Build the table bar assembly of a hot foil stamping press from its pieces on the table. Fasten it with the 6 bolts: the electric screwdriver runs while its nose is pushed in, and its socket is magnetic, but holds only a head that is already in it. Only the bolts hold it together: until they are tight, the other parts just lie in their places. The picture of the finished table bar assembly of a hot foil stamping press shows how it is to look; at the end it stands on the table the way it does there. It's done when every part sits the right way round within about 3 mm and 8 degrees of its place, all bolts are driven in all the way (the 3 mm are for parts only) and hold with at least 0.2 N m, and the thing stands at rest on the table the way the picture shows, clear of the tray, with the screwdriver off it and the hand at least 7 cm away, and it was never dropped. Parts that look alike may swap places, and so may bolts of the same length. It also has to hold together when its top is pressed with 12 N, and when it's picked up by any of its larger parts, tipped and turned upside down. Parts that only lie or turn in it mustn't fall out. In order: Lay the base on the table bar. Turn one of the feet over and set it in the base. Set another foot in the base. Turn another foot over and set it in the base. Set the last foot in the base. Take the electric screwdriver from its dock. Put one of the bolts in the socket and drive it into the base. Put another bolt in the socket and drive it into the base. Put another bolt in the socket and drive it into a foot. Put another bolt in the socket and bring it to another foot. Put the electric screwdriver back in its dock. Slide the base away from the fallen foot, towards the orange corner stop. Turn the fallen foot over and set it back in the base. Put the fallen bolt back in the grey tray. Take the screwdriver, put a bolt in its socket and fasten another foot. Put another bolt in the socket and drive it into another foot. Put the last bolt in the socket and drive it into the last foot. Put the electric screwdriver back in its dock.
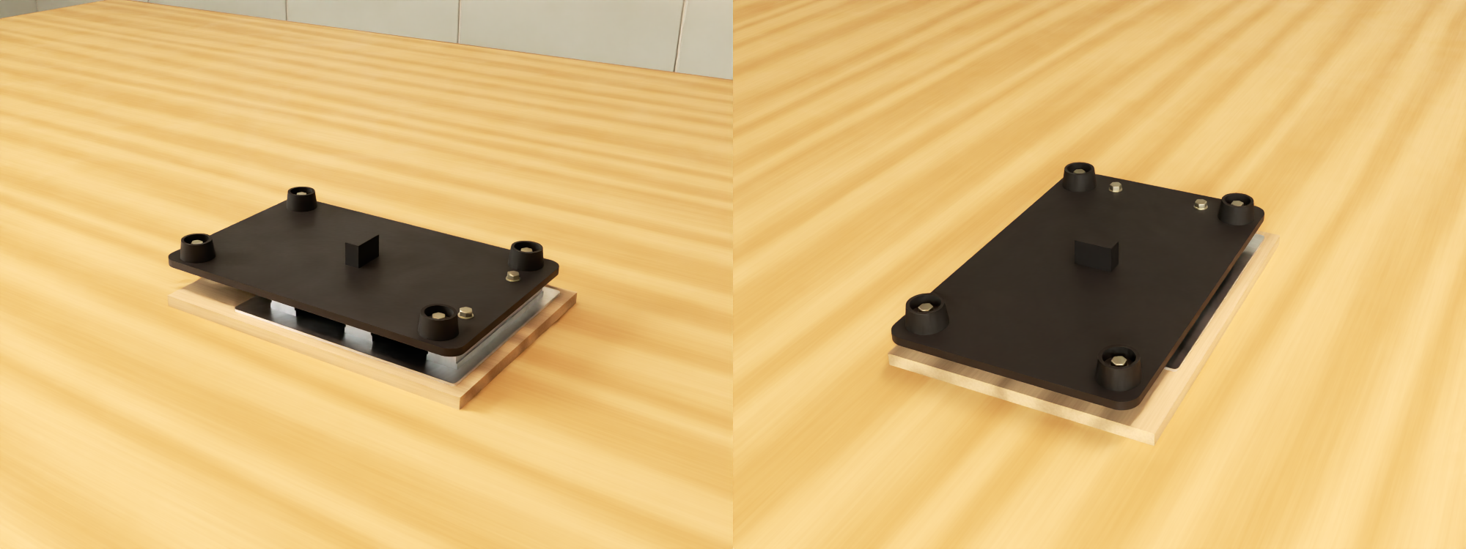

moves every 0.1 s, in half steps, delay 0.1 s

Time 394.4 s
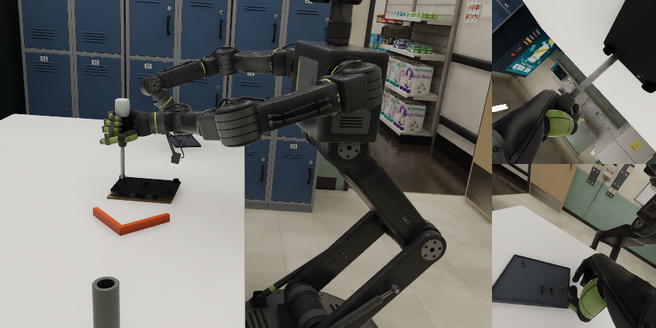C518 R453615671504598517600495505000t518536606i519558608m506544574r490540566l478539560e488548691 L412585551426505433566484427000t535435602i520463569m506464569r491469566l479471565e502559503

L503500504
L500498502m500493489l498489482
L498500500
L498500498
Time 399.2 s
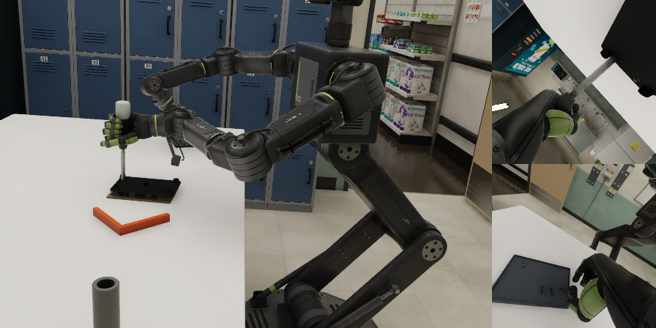C518 R453615671504598517600495505000t518536606i519558608m506544574r490540566l478539560e487548691 L412587552426505433566485427000t535435602i520462568m505464568r491469566l479471564e509578506

hold
hold
L501508494
hold
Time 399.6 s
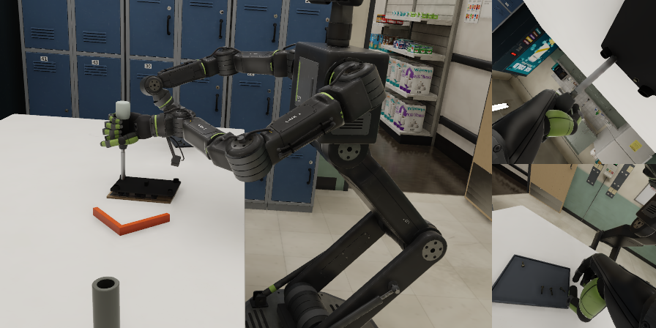C518 R453615671504598517600495505000t518536606i519558608m506544574r490540566l478539560e487548691 L412587552426505433566485427000t535435602i520462568m506464569r491469566l479471564e509579506

Lr499489485
Lm500493489
hold
hold
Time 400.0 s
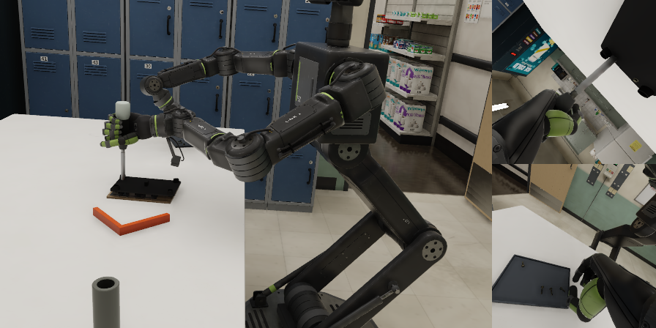C518 R453615671504598517600495505000t518536606i519558608m506544574r490540566l478539560e487548691 L412587552426505433566485427000t535435602i520462568m506464569r491469566l479471564e509579506

L501508494
Lt499496497
hold
Ll498489483
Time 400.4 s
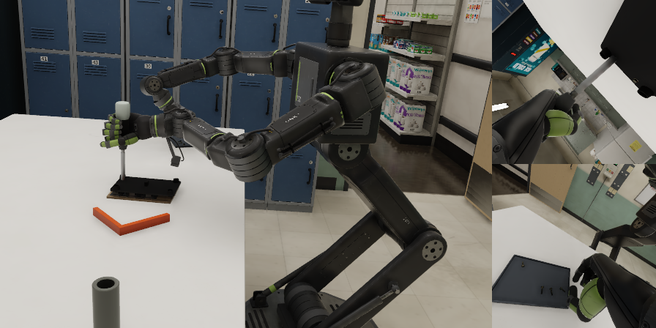C518 R453615671504598517600495505000t518536606i519558608m506544574r490540566l478539560e487548691 L412587552426505433566485427000t535435602i520462568m506464569r491469566l479471564e509579506

hold
hold
Lm499493489
L503508493
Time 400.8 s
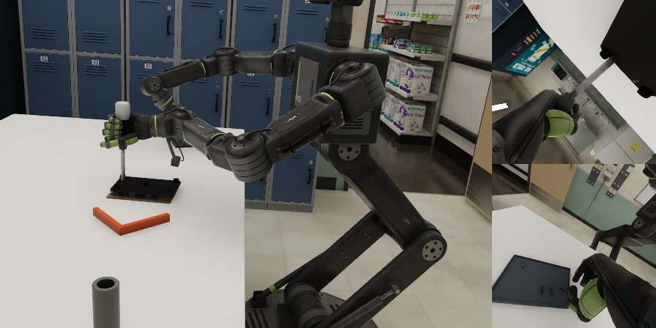C518 R453615671504598517600495505000t518536606i519558608m506544574r490540566l478539560e487548691 L412587552426505433566485427000t535435602i520462568m506464569r491469566l479471564e509579506

hold
Lm500493489
Li501491488r498489485l499488483
hold
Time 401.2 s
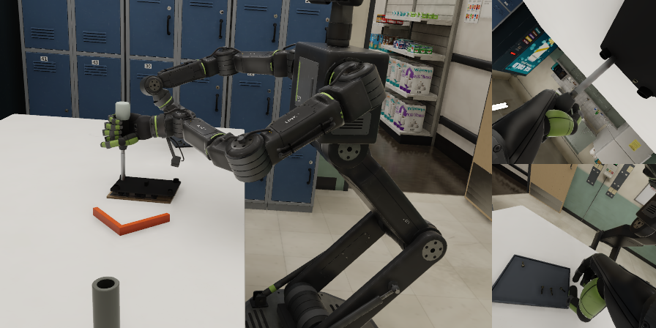C518 R453615671504598517600495505000t518536606i519558608m506544574r490540566l478539560e487548691 L412587552427505432567485427000t535435602i520462568m505464568r491469566l479471564e509579507

L501508494
Lr499489485
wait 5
Le586652607
Lm501493489
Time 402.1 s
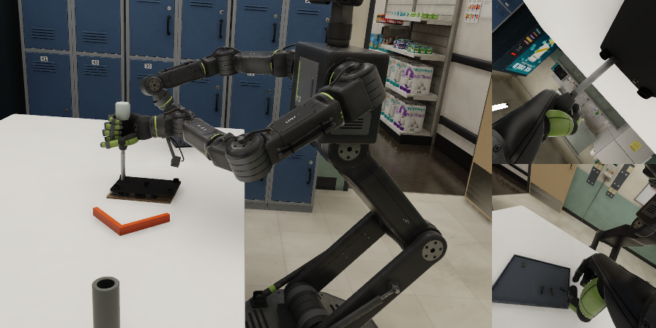C518 R453615671504598517600495505000t518536606i519558608m506544574r490540566l478539560e487548691 L412587552426505433566485427000t535435602i520462568m505464568r491469565l479471564e509579507

L506512483498494500500t499496498l499489484
L508508483498490500500
L507504489496492501500r500489485
L507502489496494501500
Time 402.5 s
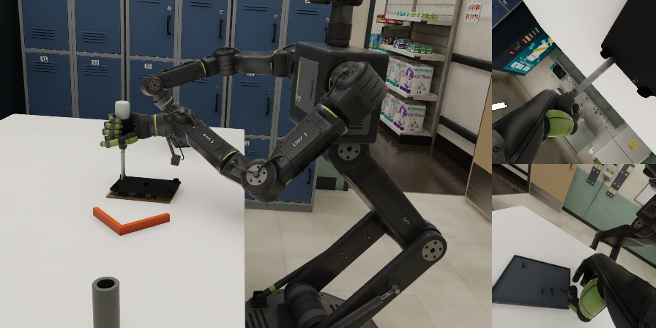C518 R453615671504598517600495504000t518536606i519558608m506544574r490540566l478539560e488548691 L412587552428506431568485428000t535435602i520462568m506464568r491469565l479471564e519597521

L505502491496496499500
L505500493496496499500m500493490
L503498495
L503494495
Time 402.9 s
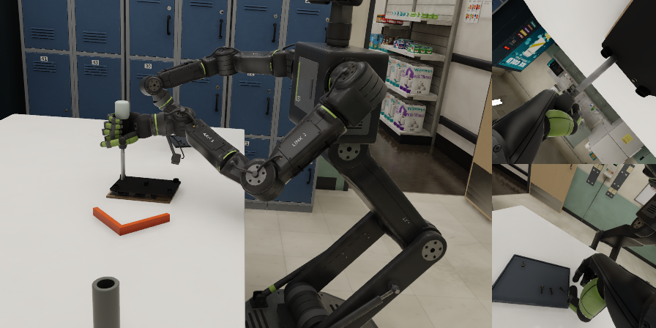C518 R453615671504598517600495505000t518536606i519558608m506544574r490540566l478539560e487548691 L413587551432507427571486431000t535435602i520462568m506464568r491469565l479470564e519598523

L503490495r499489485
L501486494
L501480496
L504480497
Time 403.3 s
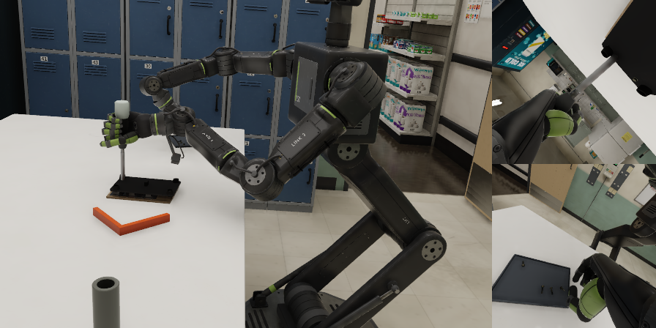C518 R453615671504598517600495505000t518536606i519558608m506544574r490540566l478539560e488548691 L413586551432506427572485432000t535435602i520462568m506464568r491469565l479470564e519597523

hold
L502494500500502498500t498496498
hold
hold
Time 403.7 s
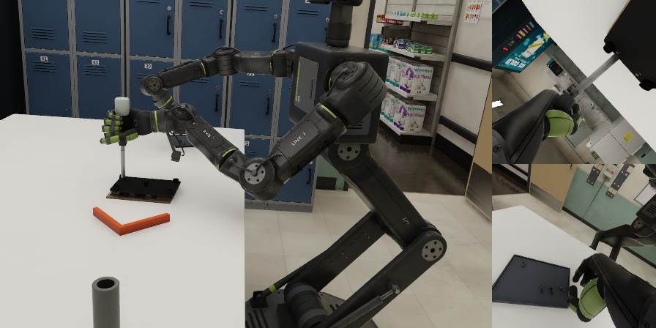C518 R453615671504598517600495505000t518536606i519558608m506544574r490540566l478539560e488548691 L413584550431505428571483431000t535435602i520462568m506464568r491469565l479470564e518597522

Lr498489485
hold
hold
Lm499493490
hold
hold
Lt499496497
Lm500493490
Lr499489485
hold
Li502492489
hold
Lm501493490
Lr500489486
hold
hold
Lr499489485
hold
hold
Li501492488
hold
Lm500493490
hold
hold
hold
Lt499497498
hold
Lm499493490
Lr498489485
hold
Ll498489483
hold
Lm500493490
hold
Lr499489485
Ll499489483
Lm501493490
hold
hold
hold
hold
Lr500489485
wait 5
Lm500493490
Lr499490484
Ll499489483
hold
hold
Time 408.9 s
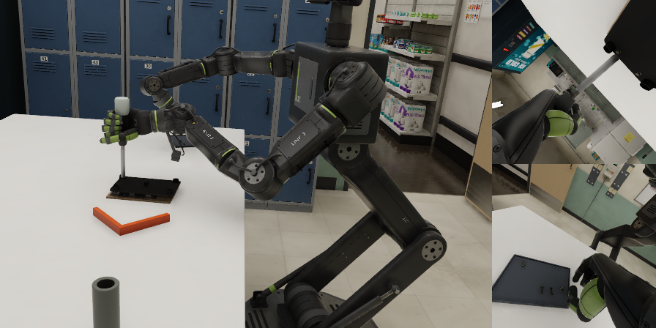C518 R453615671504598517600495505000t518536606i519558608m506544574r490540566l478539560e488548691 L413584551431505428571483431000t535435602i520462568m505464568r491468565l479470564e518597522

hold
Lm499493491
hold
Lr499489485
hold
R502506500500498500500 L504484497m500493490
R503518504500496500500e497502496 L504468499502500500500
R503528506500496502500 L512456510502502500500
R503528508498496502500 L522452527502504500500
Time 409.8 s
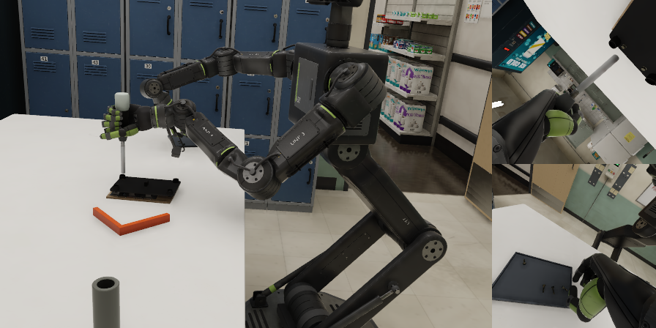C518 R453618671503598518600495506000t518536606i519558608m506544574r490540566l478539560e487548690 L413580551431505428571484431000t535435602i520462568m505464568r491468565l479470564e517596522

R505524505 L528444542502506500500t498496498
R503518504500498500500 L532444554502506500500
R502514502 L535442560502506500500m501493490e481474521
R504512499 L537444559502508500500e473462510
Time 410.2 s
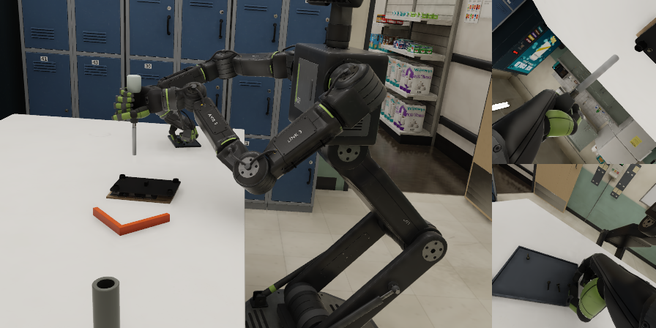C518 R453623673503599517600496509000t518536606i519558608m506544574r490540566l478539560e487551690 L419569561427505431567484428000t535435602i520462568m505464568r491468565l479470564e514594526

R502506498 L537442559502508500500r498490485e464452503
L539446563502508498500e456442502
L544444564502508500500e454430503
L544448564502508500500m500493490e456424506
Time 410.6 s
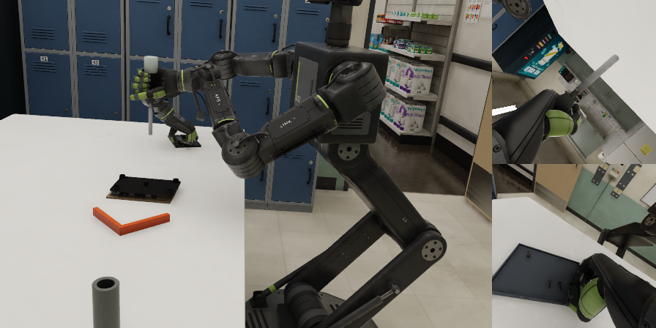C518 R453625673503599517600496508000t518536606i519558608m506544574r490540566l478539560e487551689 L427557575423505436562485423000t535435602i520462568m506464568r490469565l479470564e507584527

L544454564502506498500e460426516
L544462564502506498500i502492488e467434527
L538470557502506500500t499496498r499490485e476444528
L533472546504506499500e483450523
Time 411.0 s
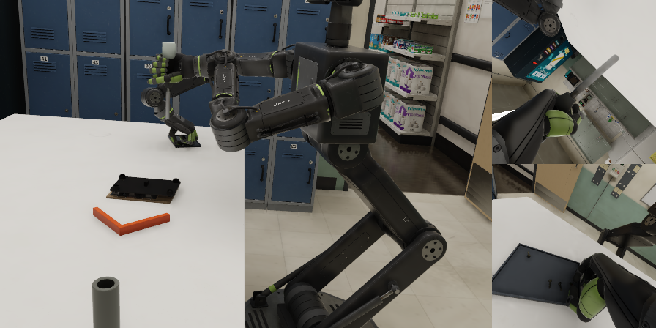C518 R453625673503599517600496509000t518536606i519558608m506544574r490540566l478539560e487551689 L436549590420505441558485420000t535435602i520462568m506463568r490468565l479471562e498569530

L525478533e486456518
L518482524502502498500e488458514
R504498497 L510490515r500490485
Ll499488485
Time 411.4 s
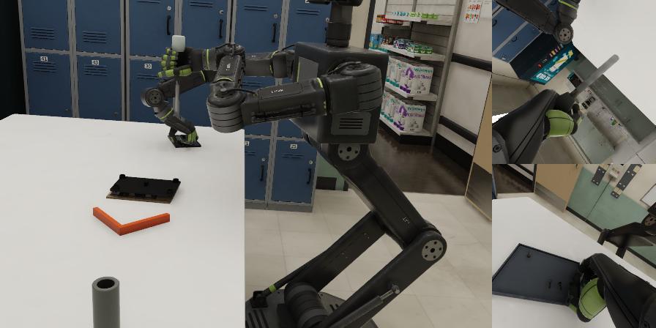C518 R453625672503599517600496509000t518536606i519558608m506544574r490540566l478539560e487551689 L441545598418505443556485419000t535435602i520462568m506463568r491468565l479471562e495558534

L504496497
Li501492488
hold
Lt499496497
R502498500 Lm500493489l499488486
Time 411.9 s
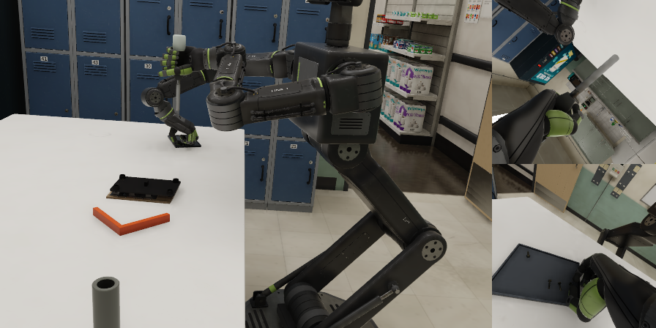C518 R453625673503599517600496508000t518536606i519558608m506544574r490540566l478539560e487551690 L441545598418505443556485419000t535435602i520462568m506463568r491468565l479471563e495558534

R502500500
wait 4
Rt500503499i500497499m500500498r500500498l500500498 Ll498488486
Rm500500497r500500497l501500497 Lr499490485
Rm500500497r500500497
Rt500502499m500500497r500500497l501501497
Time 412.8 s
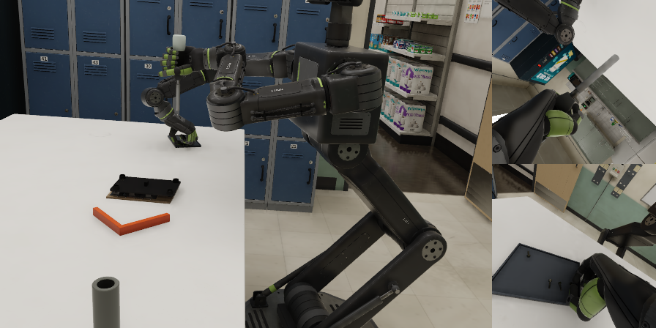C518 R453625672503599517600496508000t518538605i519556607m507544572r490540564l479539557e487551690 L441545598418505443556485419000t535435602i520462568m505463568r491468565l479471563e495558534

Rt500502499i500499499m500500497r500500497
Ri500498500m500500497r500500497l500500498
Rm500500497r500501497l500500498
R502498498t500501500m500500497
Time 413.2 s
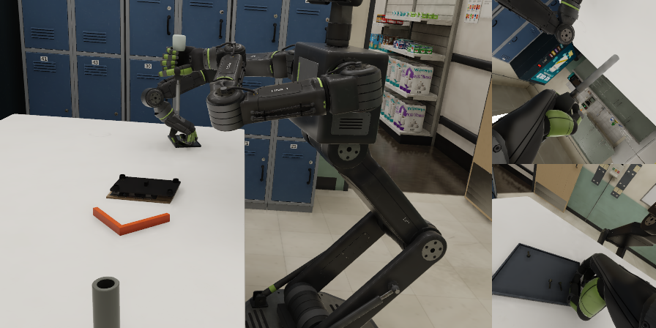C518 R453625673503599517600496508000t518540605i519554607m507544568r490540560l479540555e487551689 L441545598418505443556485419000t535435602i520462568m505463568r491468565l479471563e495558534

Rt500502500i500499500l500501499
Rr499501499l500501499 Ll499488486
R504500499 Lm500494489
Ri501498499m500501499
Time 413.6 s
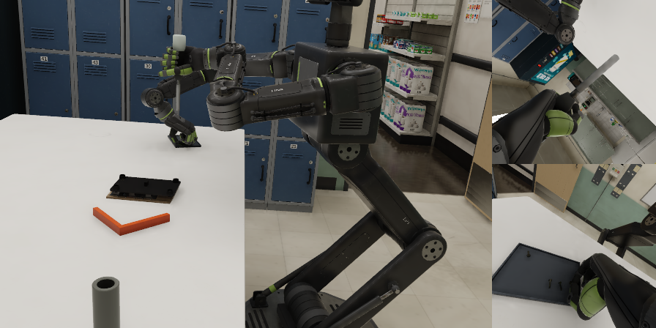C518 R453625673503599517600496508000t518540605i519554607m507544566r490542558l479541553e487551689 L441545598418505443556485419000t535435602i520462568m505463568r491468565l479470563e495558534

R502498500
Ri500498499 Lr499490484
hold
R502500498
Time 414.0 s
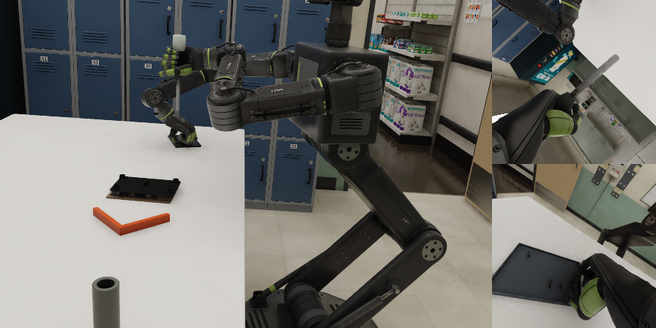C518 R453626673503599517600496508000t518541605i519554607m507545565r490542558l479541553e487551689 L441545598418505443556485419000t535435602i520462568m505464568r491468565l479470563e495558534

hold
hold
R504498497
hold
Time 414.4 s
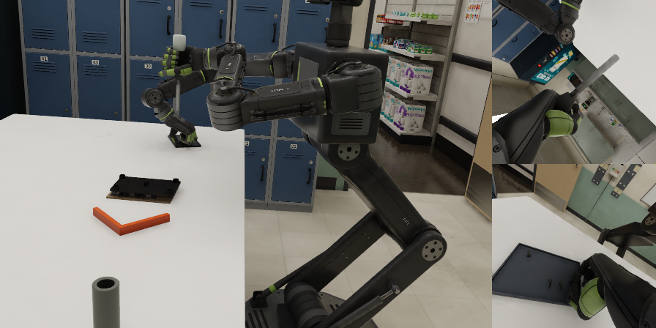C518 R453626673503598517600496508000t518541605i519554607m507545565r490542558l479541553e487551689 L441545598418505443556485419000t535435602i520462568m505464568r491468565l479470563e495558534

hold
hold
Lt498497498l498488487
hold
Re523574505
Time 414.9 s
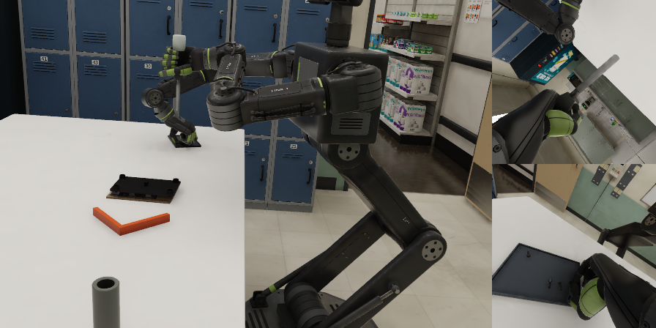C518 R453626673503599517600496509000t518540605i519554607m507545565r490542558l479541553e487551689 L441545598418505443556485419000t535435602i520462568m505463568r491468565l479470563e495558534

Rt500502499 Ll499489486
R503496506
R503490504r500501499
R502480500e496484503
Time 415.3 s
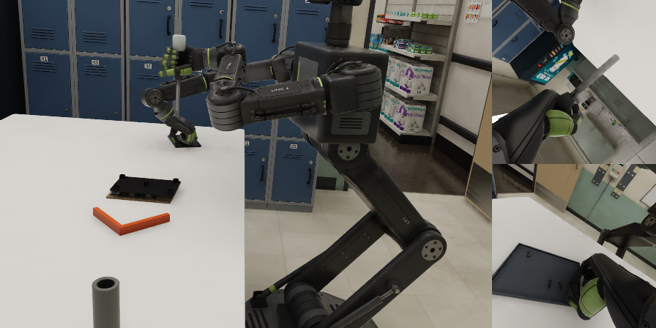C518 R453625673503599517600496509000t518540605i519554607m507545565r490542558l479541553e490560690 L441545598418505443556485419000t535435602i520462568m505463568r491469565l478470563e495558534

R502476500t500503499
R502470498e497476505 Lr499489485
R503466493i500498499e494470503
R503468481 Lt499496498
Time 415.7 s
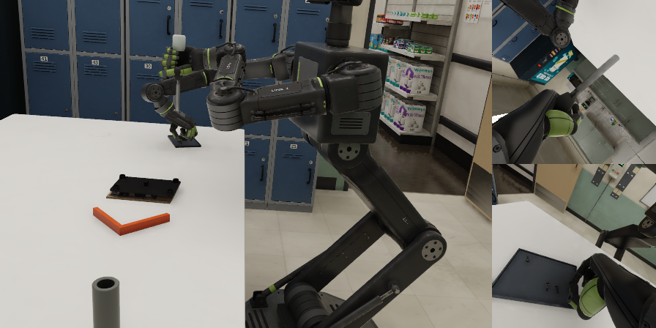C518 R453620672503598517600496509000t518541605i519554607m507545565r490543558l479541553e490556691 L441545598418505443556485419000t535435602i520462568m505463568r491469564l478470563e495558534

R504474469i500497499e489482492 Lr499489486
R505482467
R504486471e490490489 Li502493487
R503492481
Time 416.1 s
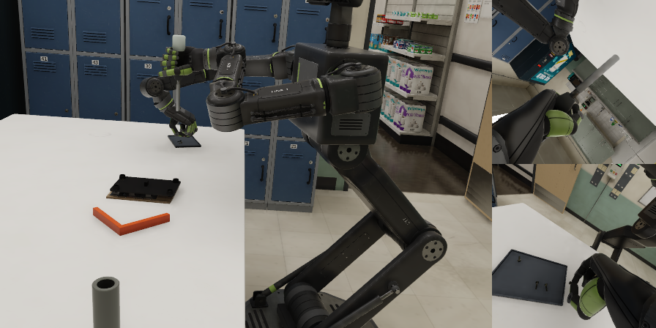C518 R454615666503598517600496509000t518541606i519554607m507545565r490543558l479541553e487551690 L441545597418505443556485419000t535435602i520462568m505463568r491469565l478470563e495558534

hold
Ll499489485
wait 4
Lr499489487
R504498499
Lt499496497
